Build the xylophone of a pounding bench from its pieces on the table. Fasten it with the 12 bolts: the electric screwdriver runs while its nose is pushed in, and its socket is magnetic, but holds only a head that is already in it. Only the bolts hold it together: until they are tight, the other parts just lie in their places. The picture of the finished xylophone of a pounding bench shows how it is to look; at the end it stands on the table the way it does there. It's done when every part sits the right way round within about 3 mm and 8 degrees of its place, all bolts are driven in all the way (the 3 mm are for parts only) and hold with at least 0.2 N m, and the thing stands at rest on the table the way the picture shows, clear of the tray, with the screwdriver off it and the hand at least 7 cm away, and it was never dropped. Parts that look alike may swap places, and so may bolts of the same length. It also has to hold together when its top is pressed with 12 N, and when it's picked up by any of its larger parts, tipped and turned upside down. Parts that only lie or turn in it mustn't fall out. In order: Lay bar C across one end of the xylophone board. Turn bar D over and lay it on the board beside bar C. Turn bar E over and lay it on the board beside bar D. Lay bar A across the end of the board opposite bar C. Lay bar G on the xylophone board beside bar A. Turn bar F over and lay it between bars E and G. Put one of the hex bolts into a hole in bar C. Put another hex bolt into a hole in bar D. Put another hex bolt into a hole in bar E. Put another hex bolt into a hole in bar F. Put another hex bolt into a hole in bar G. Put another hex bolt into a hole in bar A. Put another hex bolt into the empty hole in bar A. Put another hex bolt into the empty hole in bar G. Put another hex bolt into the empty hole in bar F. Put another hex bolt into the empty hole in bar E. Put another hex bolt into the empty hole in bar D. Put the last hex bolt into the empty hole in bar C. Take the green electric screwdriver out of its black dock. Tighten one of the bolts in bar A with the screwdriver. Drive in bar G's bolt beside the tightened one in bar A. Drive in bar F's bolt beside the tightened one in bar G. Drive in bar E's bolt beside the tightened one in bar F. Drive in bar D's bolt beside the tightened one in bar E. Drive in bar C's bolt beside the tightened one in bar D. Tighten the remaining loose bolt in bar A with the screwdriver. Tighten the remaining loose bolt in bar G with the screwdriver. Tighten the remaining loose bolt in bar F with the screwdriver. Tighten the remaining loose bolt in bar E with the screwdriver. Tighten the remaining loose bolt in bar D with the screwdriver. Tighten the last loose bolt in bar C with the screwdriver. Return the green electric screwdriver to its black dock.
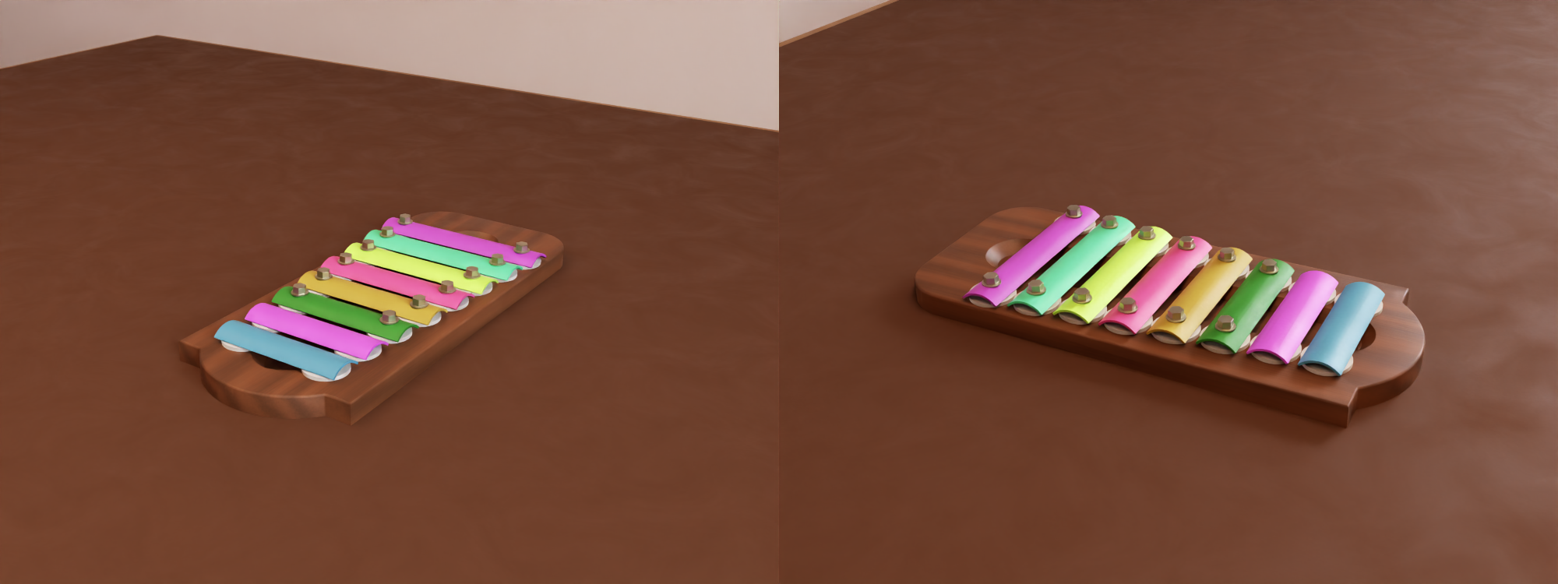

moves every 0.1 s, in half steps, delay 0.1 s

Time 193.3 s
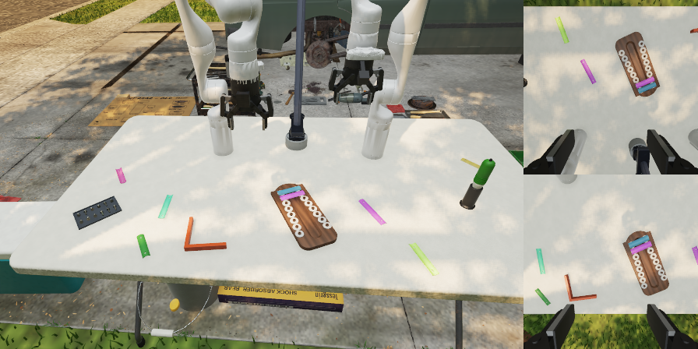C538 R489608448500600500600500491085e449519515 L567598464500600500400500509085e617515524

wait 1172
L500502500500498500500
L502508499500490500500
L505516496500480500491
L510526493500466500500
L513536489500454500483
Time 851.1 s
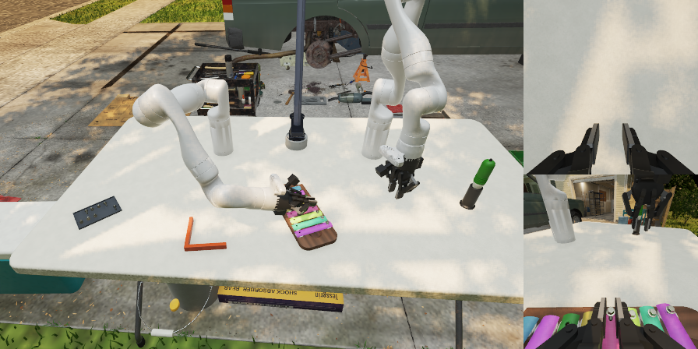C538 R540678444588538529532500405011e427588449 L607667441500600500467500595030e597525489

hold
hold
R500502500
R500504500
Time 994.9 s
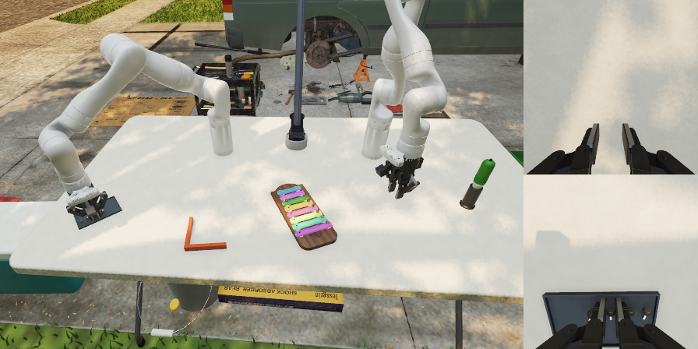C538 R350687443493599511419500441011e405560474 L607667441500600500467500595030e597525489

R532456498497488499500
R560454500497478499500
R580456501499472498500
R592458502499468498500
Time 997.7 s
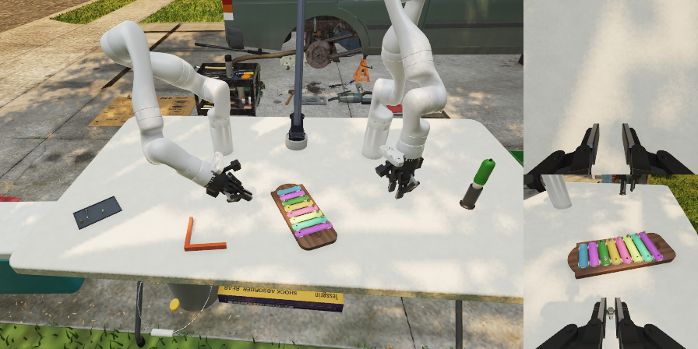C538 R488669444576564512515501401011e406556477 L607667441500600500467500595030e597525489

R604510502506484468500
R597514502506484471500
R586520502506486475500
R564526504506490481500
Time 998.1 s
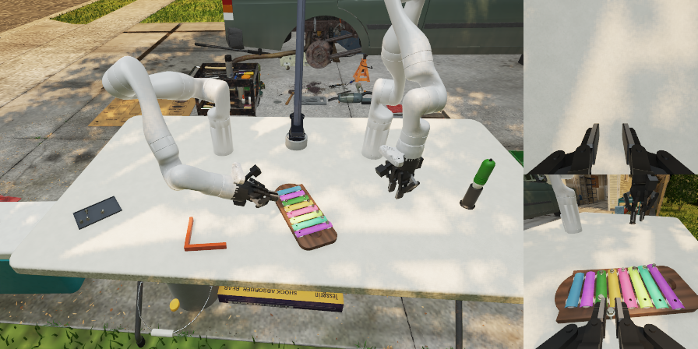C538 R510671444586545525527501404011e406576462 L607667441500600500467500595030e597525490

R532530502504496489500e515554471
R509528500
R499516498
hold
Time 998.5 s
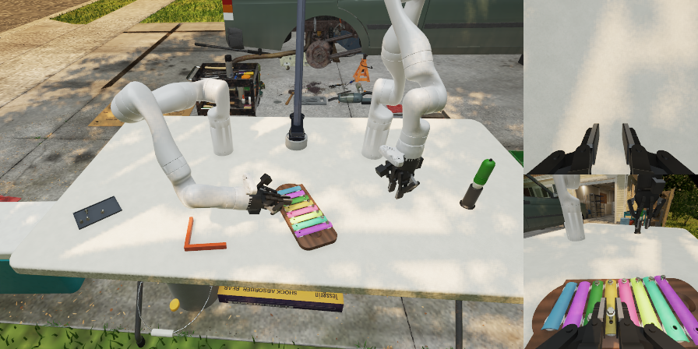C538 R519676445588536530532501405011e409589455 L607667441500600500467500595030e597525489

hold
R500500500
hold
hold
hold
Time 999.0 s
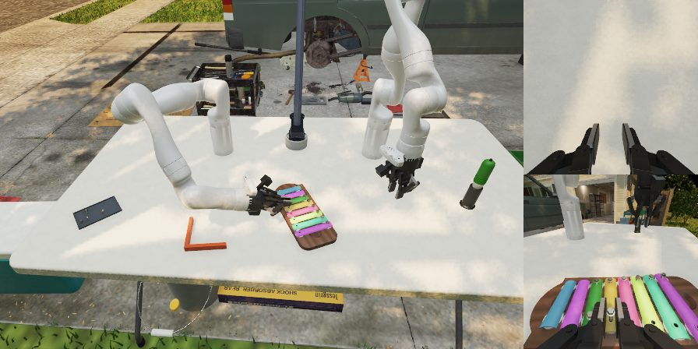C538 R519678445588536530531501405011e409589455 L607667441500600500467500595030e597525489

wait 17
R500502500
R500502500499500503500
R500504500
R500502500
hold
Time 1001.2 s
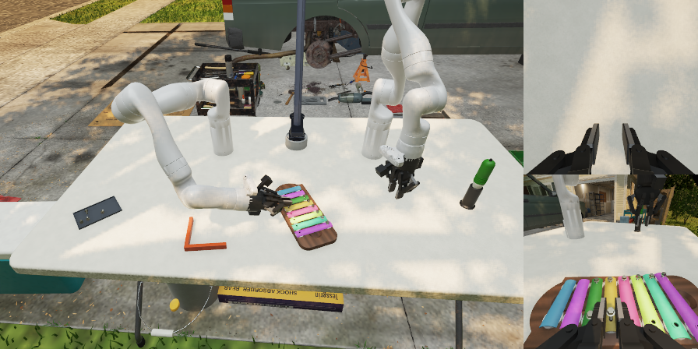C538 R519678445588537529531501405011e410589455 L607667441500600500467500595030e597525489

R500502500
R500504500
hold
R500502500
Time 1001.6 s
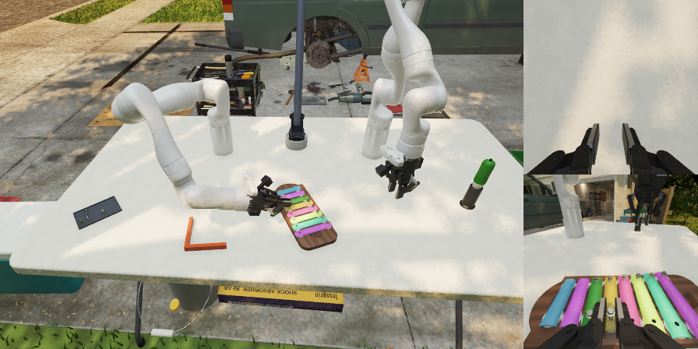C538 R519679445588537529531501405011e410589455 L607667441500600500467500595030e597525489

R500502500
R500504500
hold
hold
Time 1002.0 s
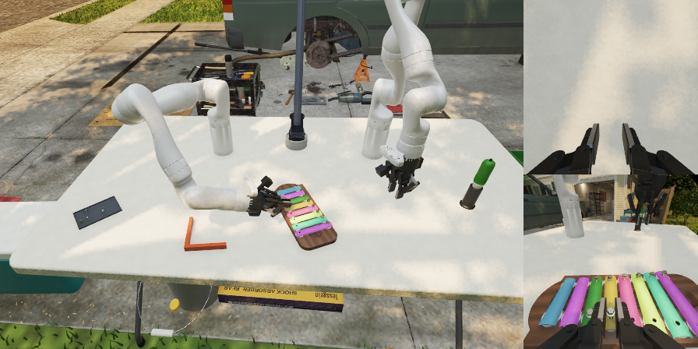C538 R519679445588537529531501405011e410590454 L607667441500600500467500595030e597525489

hold
hold
hold
hold
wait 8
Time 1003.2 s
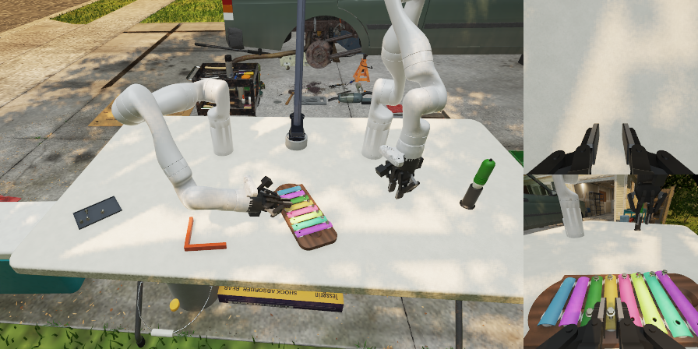C538 R519680445588537529531501405011e410590454 L607667441500600500467500595030e597525489

hold
R500502500
R500504500
R500504500
R500504500
R500504500
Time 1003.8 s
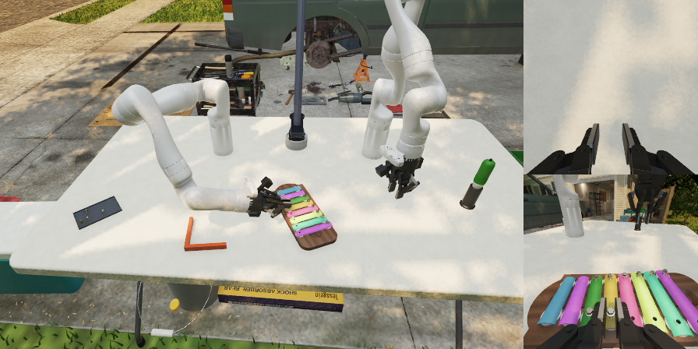C538 R519680445588537529531501405011e410590454 L607667441500600500467500595030e597525489

R500504500
hold
R500502500
R500504500
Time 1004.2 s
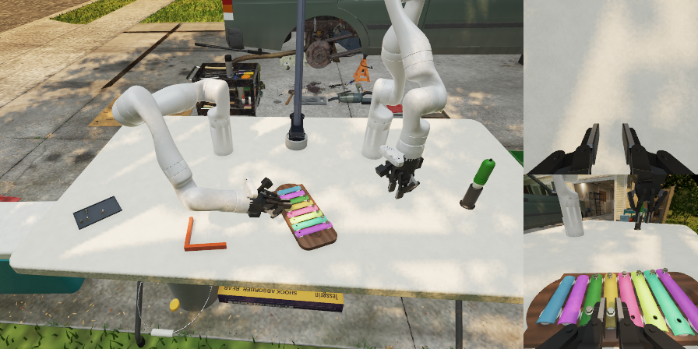C538 R519681445588537529531501405011e410591454 L607667441500600500467500595030e597525489

hold
hold
hold
hold
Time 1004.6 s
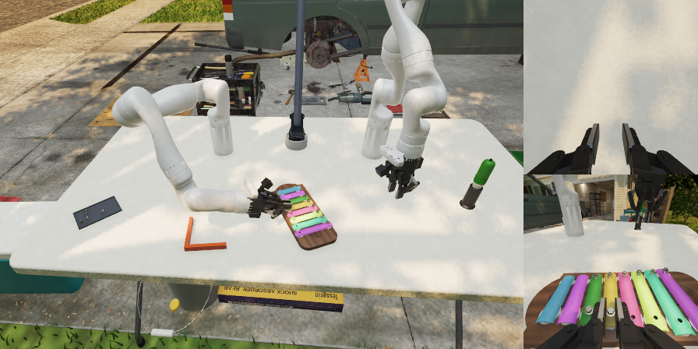C538 R519681445588537530531501405011e410591454 L607667441500600500467500595030e597525489

hold
hold
hold
hold
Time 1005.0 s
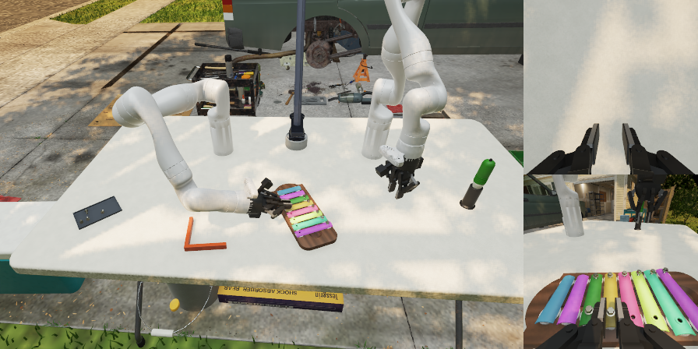C538 R519681445588537529531501405011e410591454 L607667441500600500467500595030e597525489

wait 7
R498502501498500501514
R498502501498500501505
R497500499
hold
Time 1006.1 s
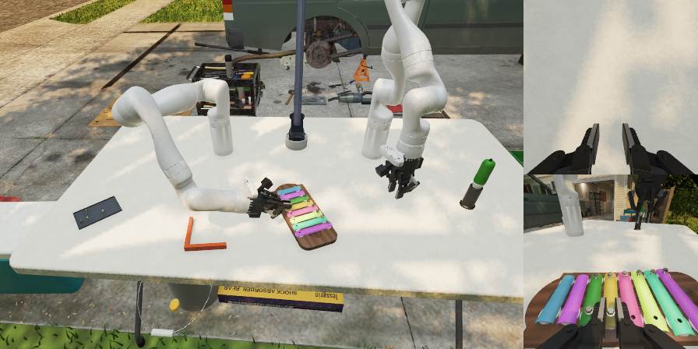C538 R519681445588537529531500405011e409591454 L607667441500600500467500595030e597525489

hold
hold
R503500501
hold
